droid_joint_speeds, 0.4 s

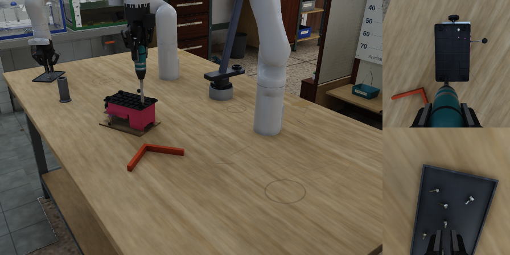R joints -32 51 4 79 2 50 92, 524 -666 43, -4 -7 -100, 86 -51 0, 10. L joints 42 17 12 93 -3 71 36, 413 103 278, 1 0 -100, -91 -42 -1, 36. Camera 906 1118 586, -50 -74 -46, -83 56 0

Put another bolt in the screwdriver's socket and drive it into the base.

[0.01, 0.04, 0.01, 0.01, -0.01, -0.05, -0.05, 0.88, 0.00, 0.00, 0.00, 0.03, 0.00, -0.03, 0.01, 0.69]
